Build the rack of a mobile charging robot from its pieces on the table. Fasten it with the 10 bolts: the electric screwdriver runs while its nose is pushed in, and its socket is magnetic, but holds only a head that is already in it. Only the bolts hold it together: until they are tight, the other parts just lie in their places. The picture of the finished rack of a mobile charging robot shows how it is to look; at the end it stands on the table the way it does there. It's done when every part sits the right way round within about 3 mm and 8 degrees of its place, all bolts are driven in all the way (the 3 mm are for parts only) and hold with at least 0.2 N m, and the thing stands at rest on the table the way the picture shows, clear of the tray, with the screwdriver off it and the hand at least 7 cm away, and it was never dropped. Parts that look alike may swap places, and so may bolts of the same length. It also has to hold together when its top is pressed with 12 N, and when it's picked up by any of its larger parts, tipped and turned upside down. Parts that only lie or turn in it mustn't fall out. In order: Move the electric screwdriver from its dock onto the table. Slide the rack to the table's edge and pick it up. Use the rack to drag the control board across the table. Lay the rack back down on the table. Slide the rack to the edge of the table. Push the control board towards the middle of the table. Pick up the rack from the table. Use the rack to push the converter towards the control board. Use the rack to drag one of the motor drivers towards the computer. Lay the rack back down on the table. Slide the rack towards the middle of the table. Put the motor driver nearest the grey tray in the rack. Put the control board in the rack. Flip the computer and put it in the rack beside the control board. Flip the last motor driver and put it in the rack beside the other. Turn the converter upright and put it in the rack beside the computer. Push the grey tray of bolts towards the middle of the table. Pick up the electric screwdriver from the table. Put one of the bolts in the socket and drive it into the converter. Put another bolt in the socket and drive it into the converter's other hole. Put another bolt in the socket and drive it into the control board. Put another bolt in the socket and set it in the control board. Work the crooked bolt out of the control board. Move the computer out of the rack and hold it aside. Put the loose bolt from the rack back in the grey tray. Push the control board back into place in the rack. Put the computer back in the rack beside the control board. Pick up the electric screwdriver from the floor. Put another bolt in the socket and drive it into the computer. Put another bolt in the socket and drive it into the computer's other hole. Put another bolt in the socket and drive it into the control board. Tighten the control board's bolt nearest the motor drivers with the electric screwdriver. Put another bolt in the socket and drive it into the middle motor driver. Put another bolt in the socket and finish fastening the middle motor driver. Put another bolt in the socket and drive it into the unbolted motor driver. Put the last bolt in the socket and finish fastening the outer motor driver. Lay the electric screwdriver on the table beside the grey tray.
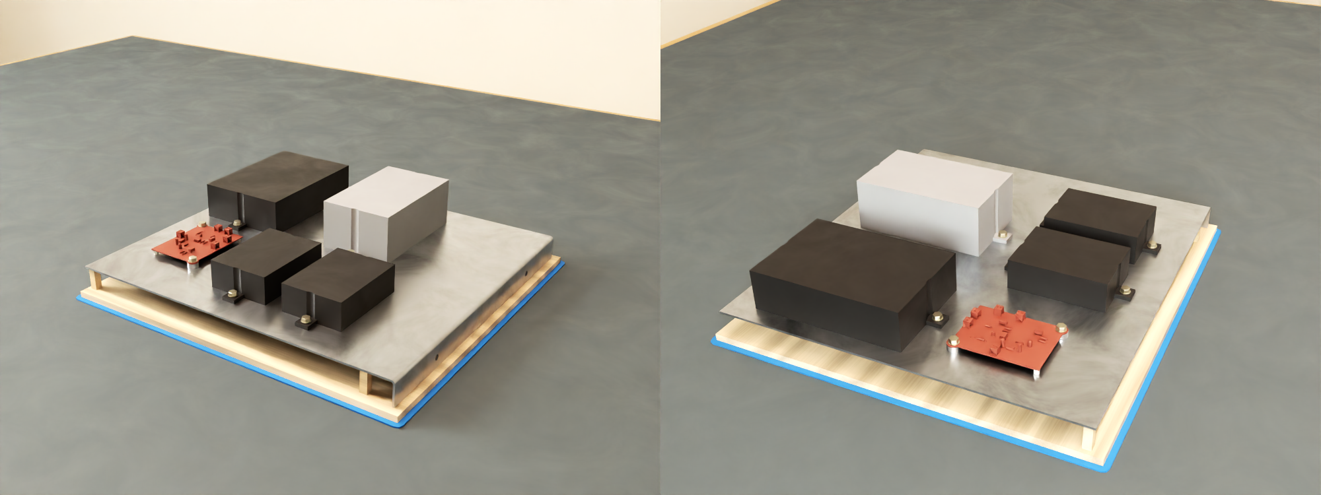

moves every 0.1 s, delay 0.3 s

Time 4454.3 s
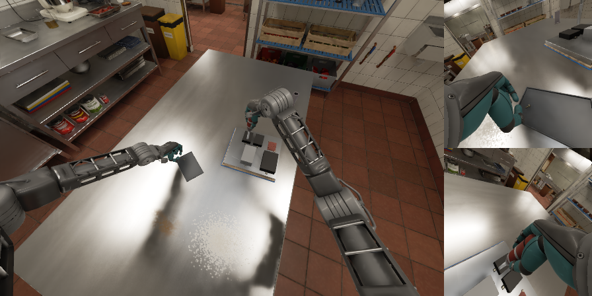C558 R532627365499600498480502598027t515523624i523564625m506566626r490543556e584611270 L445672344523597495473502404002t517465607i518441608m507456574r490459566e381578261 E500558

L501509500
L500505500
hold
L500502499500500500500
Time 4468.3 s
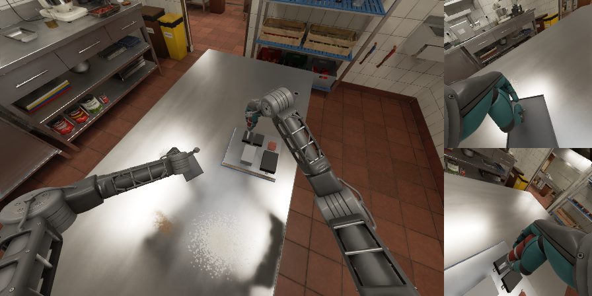C558 R533627365499600498480502598027t515523624i523564625m506566626r490543556e584610270 L449669340512598517573503431000t517464606i518441608m506457572r491460566e390596264 E500558

L500500502499519501500
L500500502500519501500
L500500502500520501500e491491495
L500500502500520501500
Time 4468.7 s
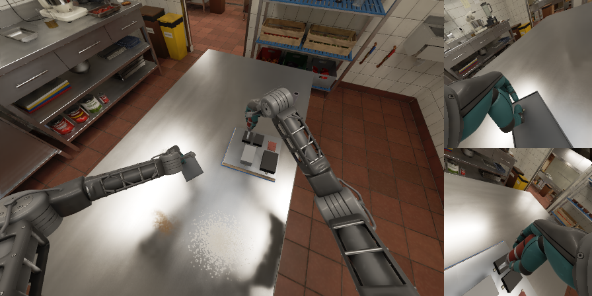C558 R533627365499600498480502598027t515523624i523564625m506566626r490543556e584611270 L449669341514598511550502414001t517465606i518440608m506457574r491460566e386593261 E500558

L500499503500520501500
L501500502500520501500
L501499502500520501500
L500500502500519501500
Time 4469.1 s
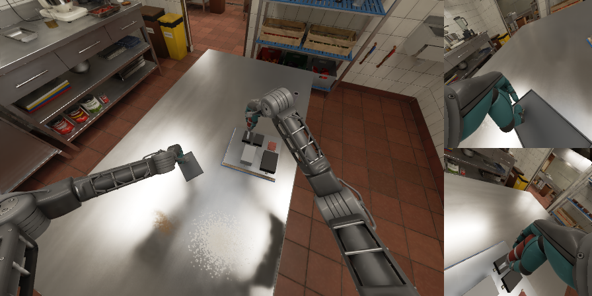C558 R533627365499600498480502598027t515523624i523564625m506566626r490543556e584611270 L449669341515599506524502403002t517465606i518440608m506456574r490460566e382589259 E500558

L500500502500519501500e499488503
L500499503500520502500
L500499503500520502500
L501500502500520501500
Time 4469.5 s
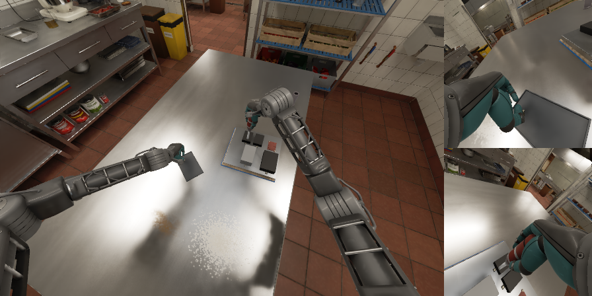C558 R533627365499600498480502598027t515523624i523564625m506566626r490543556e584611270 L450669342514599502496502400002t517465606i518440608m506456574r491460566e380587258 E500558

L501500501500520501500
L501500502501520501500
L501500502501520501500
L501500502501520501500
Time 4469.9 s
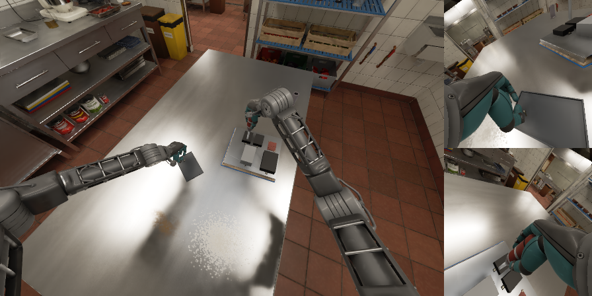C558 R533627365499600498480502598027t515523624i523564625m506566626r490543556e584611270 L450669342512599498468502405002t517465606i518440608m506456574r490460566e381582260 E500558

L501500502501520501500
L501500502501520501500
L501500501501520502500
L501500501501520502500
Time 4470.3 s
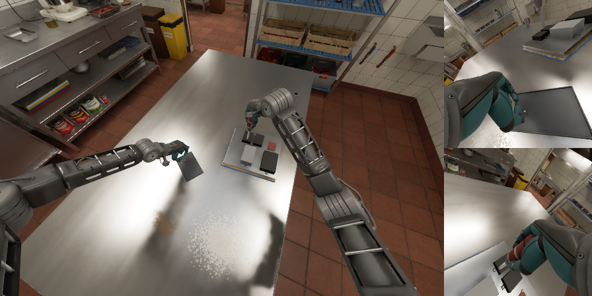C558 R533627365499600498480502598027t515523624i523564625m506566626r490543556e584611270 L450669343510599497443503418002t517465606i518440608m506456574r491460566e383579263 E500558

L501500502501520501500
L501500502501521501500
L501500502502521501500
L501500502502520500500
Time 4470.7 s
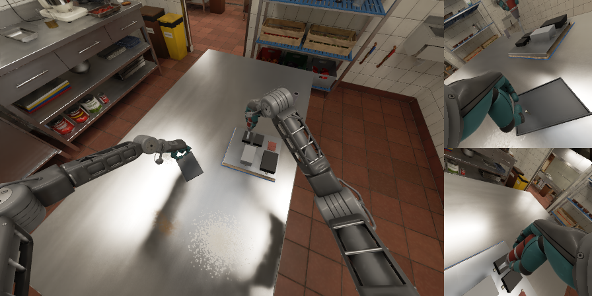C558 R533627365499600498480502598027t515523624i523564625m506566626r490543556e584611270 L450669343506600496422502437002t517465606i518440608m506456574r491460566e384584263 E500558

L501500501501519500500
L501499501501520500500e514503510
L501499502502520501500
L500500502502520501500
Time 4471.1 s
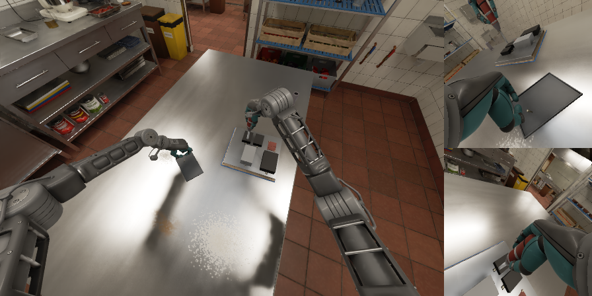C558 R533627365499600498480502598027t515523624i523564625m506566626r490543556e584611270 L450669344504600497407503462002t517465606i518440608m506456574r490460566e388589265 E500558

L501500501501520500500
L501501501501520500500
Rm499484494 L501500502502519500500
L501500502502518501500
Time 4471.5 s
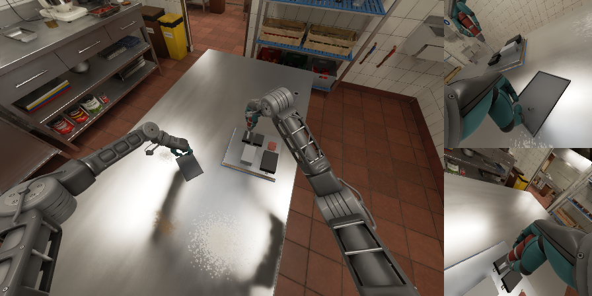C558 R532626365499600498480502598027t515523624i523564625m506566626r490543556e584610270 L451669345503600498401503490002t517465606i518440608m506456574r490460566e394591269 E500558

L501499501501515501500
Rm500484493 L501499501501510500500
L500500501500505500500
hold
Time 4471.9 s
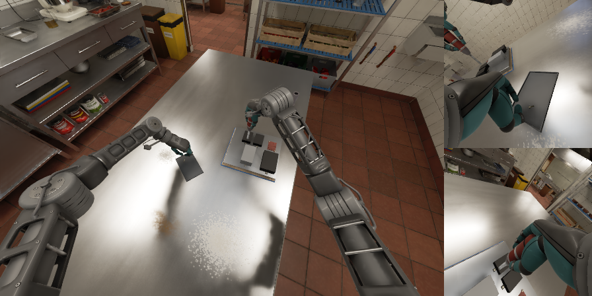C558 R533627365499600498480502598027t515523624i523564625m505566626r490543556e584610270 L451669345503600499402503517002t517465606i518440608m506456574r491460566e402592273 E500558

hold
hold
hold
hold
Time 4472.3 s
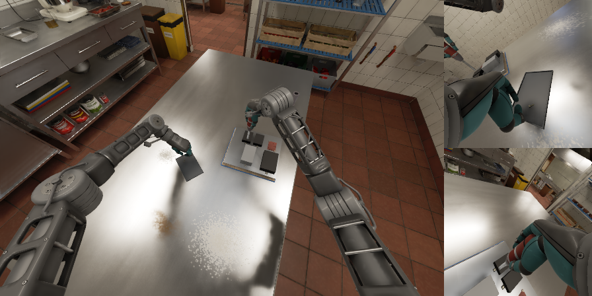C558 R532627365499600498480502598027t515523624i523564625m506566626r490543556e584610270 L451669345503600500404503527002t517465606i518440608m506456574r490460566e406593275 E500558

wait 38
Rt501531489
hold
hold
hold
hold
L500500500
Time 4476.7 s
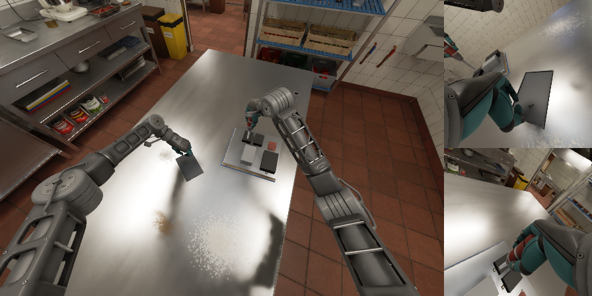C558 R533627365499600498480502598027t514523624i523564625m506566626r490543556e584610270 L451669345502600500404502527002t517465606i518440608m506456574r490460566e406593275 E500558

L499504496
L497511492
L496515489
L497516490e494503496
L498515493
R500498501t503531488 L499513497
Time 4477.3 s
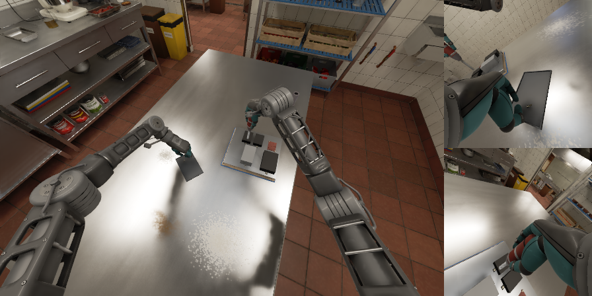C558 R533627365499600498480502598027t514523624i523564625m506566626r490543556e584610270 L451671344502600500404502527002t517465606i518440608m506456574r491460566e405594274 E500558

L500509499
hold
Rt502531489
hold
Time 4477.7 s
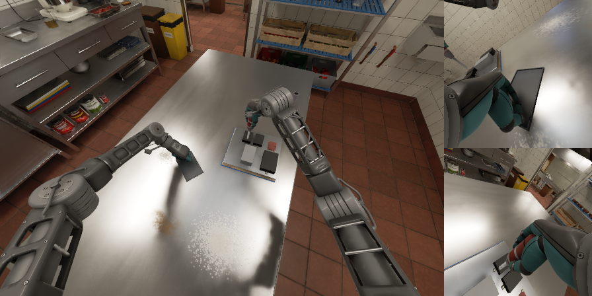C558 R533627365499600498480502598027t514523624i523564625m506566626r490543556e584610270 L449677341502600499404502527002t517465606i518440608m506456574r491460566e403595273 E500558

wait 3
Lt500496500i500505500
L500500501
L500499501
Lt500498500i500505500
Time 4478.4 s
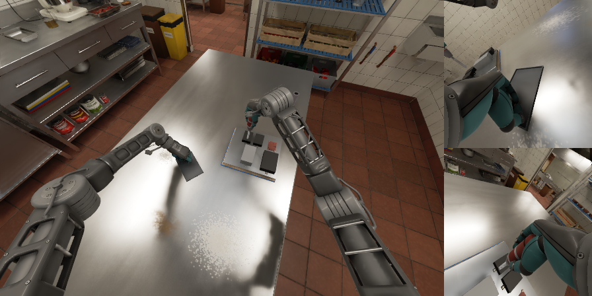C558 R532626365499600498480502598027t514523624i523564625m506566626r490543556e584610271 L450678340502600500404502527001t517465606i518441608m506456574r490460566e404596273 E500558

hold
Lt500497500
Lt500501500i500501500
Rt503531489 Lt500499498i500503498
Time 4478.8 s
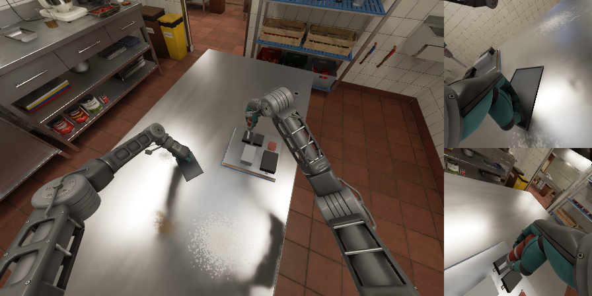C558 R532626365499600498480502598027t514523624i523564625m506566626r490543556e584610271 L450678341502600499404502527000t517461606i519447608m506456574r491460566e404596273 E500558

Lt501496497i501505497m500500497r500500498
Lt501494497i501506496r500500497
Lm500500497
Lm500500497r500500497
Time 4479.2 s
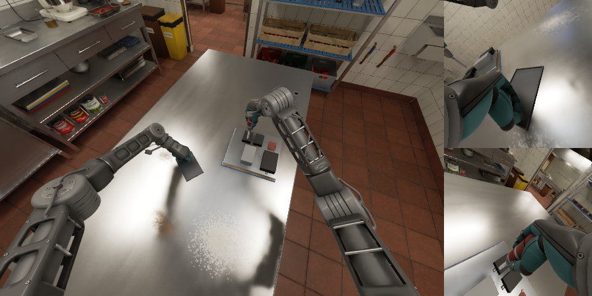C558 R532626365499600498480502598027t515523624i523564625m506566626r490543556e584610271 L450677341502600500404502527000t517461606i519448608m506456574r491460566e404596273 E500558

Lm500500497r500500497
Lm500500497
Rt502531489 Lm500500497r500500497
Lm500500497
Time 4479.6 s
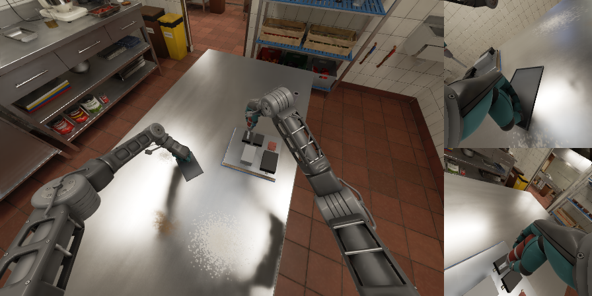C558 R532626365499600498480502598027t515523624i523564625m506566626r490543556e584610271 L450677341502600500404502527000t518461606i519448608m506456570r491460562e404596273 E500558

L500499500t500495498i501505497m500500497r500499497
L500496500t500496498i501504498m500500497
L500493501t500497499m500499498
L500490501i500503498m500499500r499498500
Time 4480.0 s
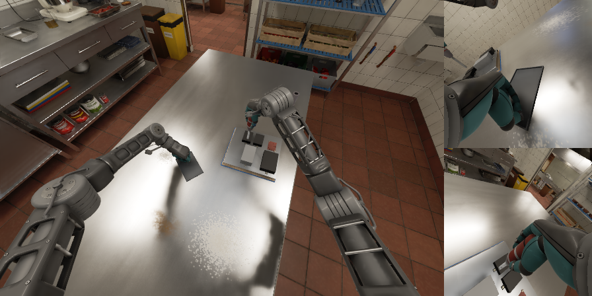C558 R532626365499600498480502598027t515523624i523564625m506566626r490543556e584610271 L450677341502600500404502527000t518461606i519448608m507456566r491460559e404596273 E500558

L500490501t500498499m500500501
L500494500m500500502r500499501
Lm500500503r500501502
Li500502499m500500503r500501502
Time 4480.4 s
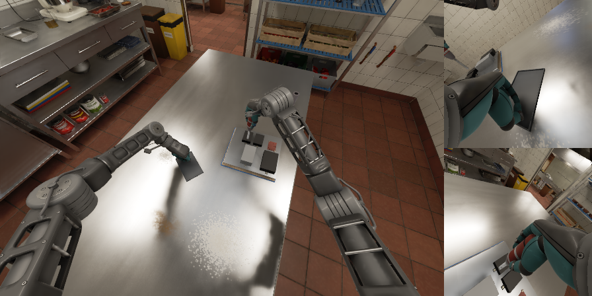C558 R533626365499600498480502598027t515523624i523564625m506566626r490543556e584610271 L450674341502600500404502527000t517461606i519448608m507455564r490458557e403595272 E500558

hold
Ri498487496 Lr500500501
Lm500500501r500500501
hold
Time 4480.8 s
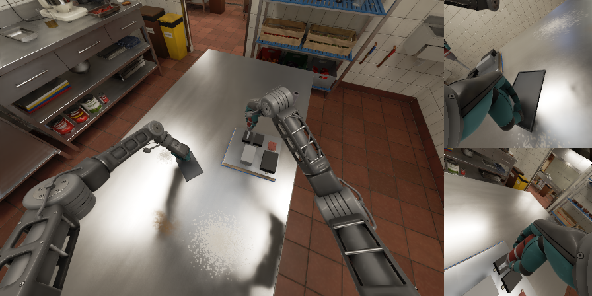C558 R532626365499600498480502598027t515523624i523564625m506566626r490543556e584610271 L450674341502600500404502527000t517461606i519448608m507456567r490459559e402594272 E500558

Lr500500501
Lt500499499m500500501
hold
hold
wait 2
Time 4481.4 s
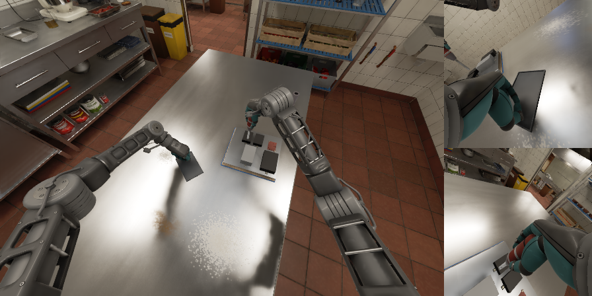C558 R532626365499600498480502598027t515523624i523564625m506566626r490543556e584610271 L450674341502600500404502527000t517461606i519448608m507456568r490459561e402594272 E500558

hold
R499497498499500501500 L501499495501502500500
R496494494496499505500 L503499482501504500500
R492492489493498509500m500484493 L505500468502507499500
R488494484490497512500 L507501456502509498500e468495480
R485498480488496513500 L508500451503510498500
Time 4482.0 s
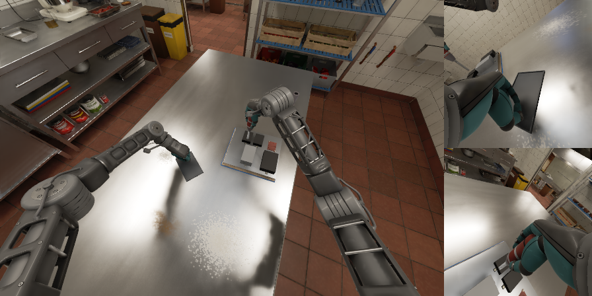C558 R532626364498600497480502598027t515523624i523564625m506566626r490543556e583610270 L450673339502600500404502528000t517461606i519448608m507456569r490459561e401594272 E500558

R484503478487496514500 L507499449503510498500
R483506476487497515500 L507500448502511498500
R482510475487497515500 L508500449502511498500e478494480
R481513475487496514500 L509500449502511498500
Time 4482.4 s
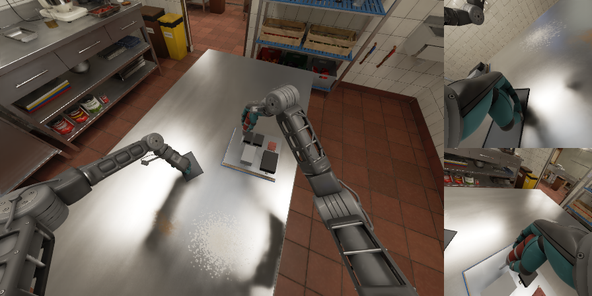C558 R526625357481597482474513596027t515523624i523564625m506566626r490543556e582612270 L453674321504600504408502540000t517461606i519448608m507456569r490459561e389592264 E500558

R480516476487496514500 L508500449503511498500
R479519476487497514500 L508501449502510498500
R478522475487497514500t503531489 L507500452502510498500e487496485
R478525475488497515500e496516486 L506502460502508499500
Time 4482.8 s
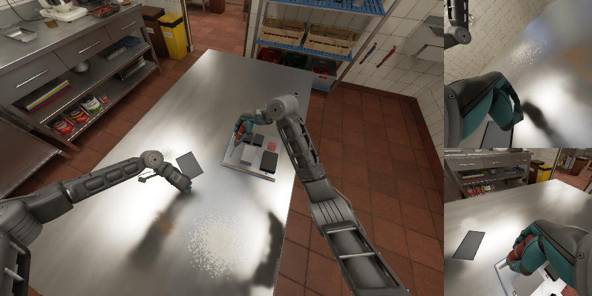C558 R518629346464586464466524591027t514523624i523564625m506566626r490543556e580617266 L456674300507599507416503554000t517461606i519448608m507456569r490459561e379590256 E500558

R477527475488496515500e501514485 L504504474501506499500
R476527474488496514500 L503507485500504499500
R475526474487497514500e498513486 L501510494
R472524472487497515500e497512486 L500509498
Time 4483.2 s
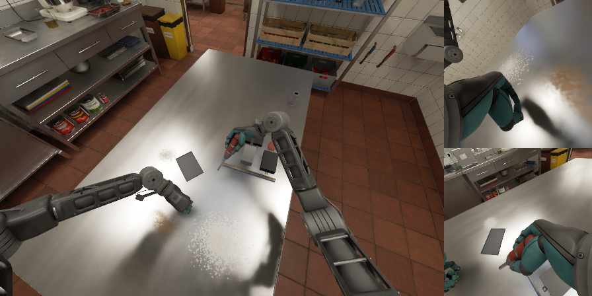C558 R508638335449569448456531584027t514523624i523564625m506566626r490543556e577625261 L459674282510599510423502564000t517461606i519448608m507456569r490459561e373589249 E500558

R473523472487497515500e499510488
R473523472489497513500e498510488
R476525474491498510500e499508490
R478526476494498507500t504531489
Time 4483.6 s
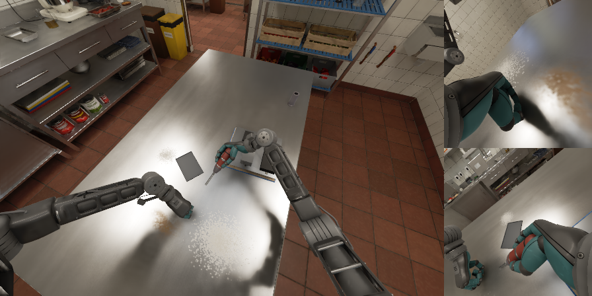C558 R497648323440546434445536575027t514523624i523564625m506566626r490543556e576630255 L460678279511599509425502566000t517461606i519448608m507456569r490459561e374590248 E500558

R482525481496499504500
R485522484
R488517487
R491511490
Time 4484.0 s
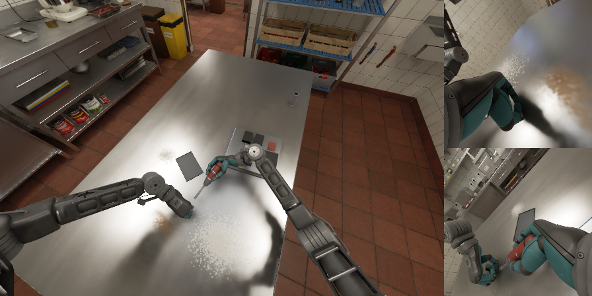C558 R487658311438530428437536569027t514523624i523564625m506566626r490543556e575634250 L460678279511599509425502566000t517461606i519448608m507456569r490459561e374591248 E500558

R495505495
hold
hold
hold
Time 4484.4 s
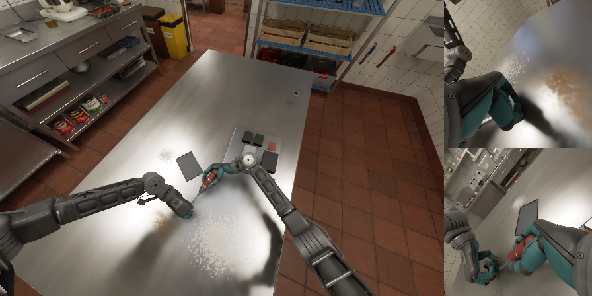C558 R482665306438529427437537569027t514523624i523564625m506566626r490543556e572637246 L460678279511599509425502566000t517461606i519448608m507456569r490459561e374591248 E500558

Lt501498500
hold
hold
hold
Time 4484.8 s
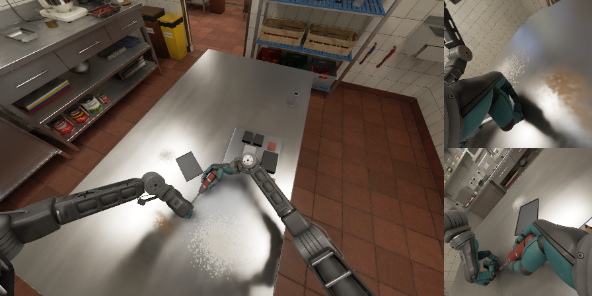C558 R482665306438529428437537569027t514523624i523564625m506566626r490543556e572637246 L460678279511599509425502566000t517461606i519448608m507456569r490459561e374591248 E500558

R500499500500500501500
Lt500499499
Rt505531489
hold
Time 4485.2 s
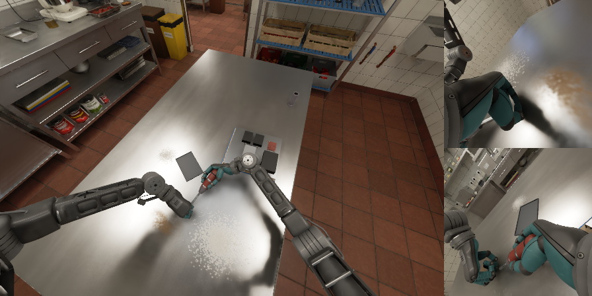C558 R482665306438529428437537569027t514523624i523564625m506566626r490543556e572637246 L460678279511599509425502566000t518461607i519448608m507456569r490459561e374591248 E500558

hold
Rt504531489
hold
hold
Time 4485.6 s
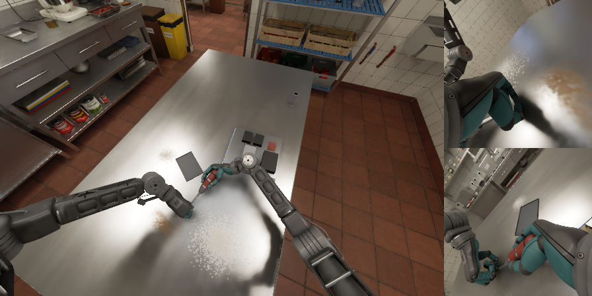C558 R482665306437529428437536569027t515523624i523564625m506566626r490543556e572637245 L460678279511599509425502566000t518461606i519448608m507456569r490459561e374591248 E500558

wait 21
Rt503531489
hold
hold
hold
hold
hold
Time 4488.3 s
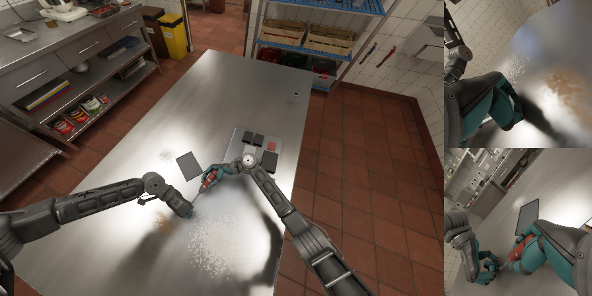C558 R482665306437529428437536569027t515523624i523564625m506566626r490543556e572637245 L460678279511599509425502566000t518461606i519448608m507456569r490459561e374591248 E500558

hold
hold
hold
hold
hold
Rt504531489
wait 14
R497500499
R494501497i498487495
R493502495
R494502496
R496501498
hold
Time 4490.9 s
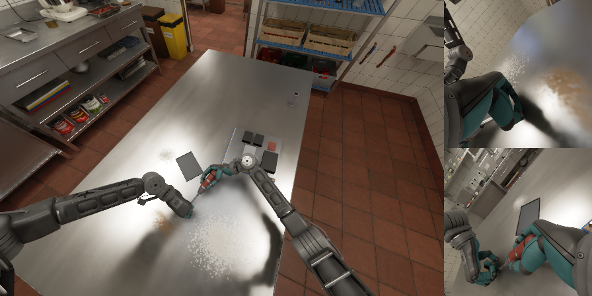C558 R481665305437529427437536569027t515523624i523564625m506566626r490543556e571638245 L460678279511599509425502566000t518461606i519448608m507456569r490459561e374591248 E500558

R500499500i498487496 L500499501
L500500500
L500499500
L499501500t499498499
L499499501
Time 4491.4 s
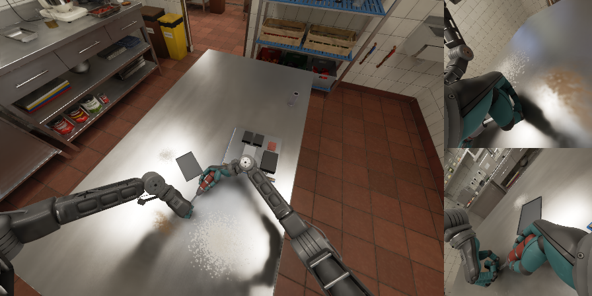C558 R480665304437529428437536569027t515523624i523564625m506566626r490543556e571638245 L460678280511599509425502566000t518461606i519448608m507456569r490459561e374591248 E500558

L500500500t500497498i501503498
Lt500494497i501506496m500500498r500500499
L500501500t501494497m500500497r500499497
hold
Lm500500497r500499497
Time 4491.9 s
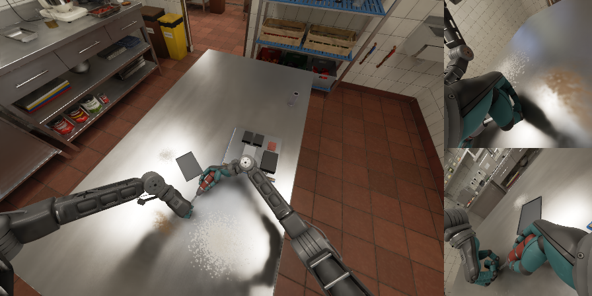C558 R480665304437529428437536569027t515523624i523564625m506566626r490543556e571638244 L459678280511599509425502566000t517461606i519448608m507456569r490459561e373591248 E500558

hold
Lm500499498r500499498
hold
Lm500499499
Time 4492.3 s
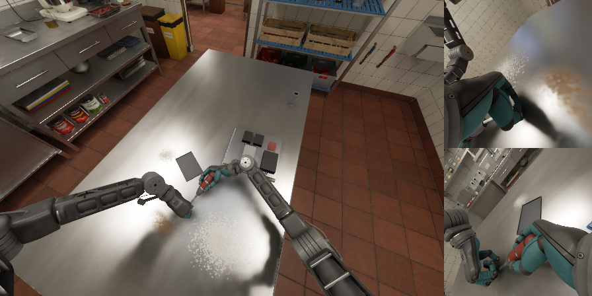C558 R480665304437529428437536569027t515523624i523564625m506566626r490543556e571638245 L459678280511599509425502566000t517461606i519448608m507456565r490457557e374591248 E500558

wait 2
R499500500
R499500499
R498500498
R498500498
R497499497 L500499500502500499500
R497499497 L500498500504500497500
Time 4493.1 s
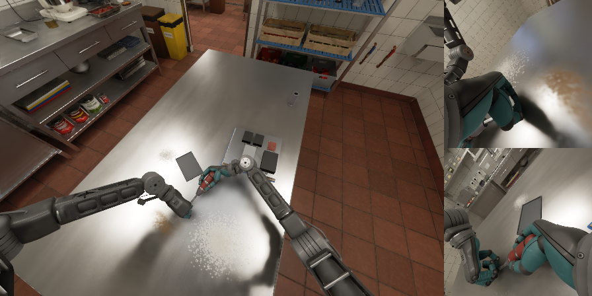C558 R479666304437529428437536569027t515523624i523564625m506566626r490543556e571638244 L459678280511599509425502566000t517461606i519448608m507455563r490457556e374591248 E500558

R496500496 L500499500506500495500
R496500496 L500499500508500493500
R495499495 L500499501509500493500
R495499493 L500499501508500493500
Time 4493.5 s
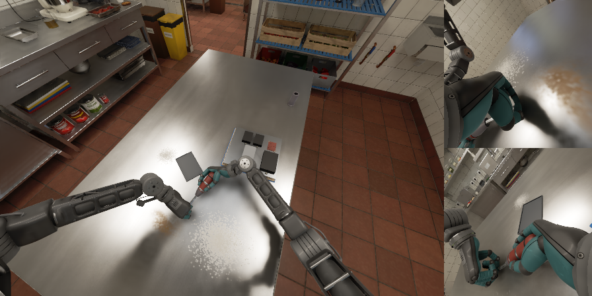C558 R479666303437529428437536569027t515523624i523564625m506566626r490543556e571638244 L459678279514598512425502566000t518461606i519448608m507455563r490457556e373590247 E500558

R494500493t505531490 L501499502506500494500
R495501493
R495500494
hold
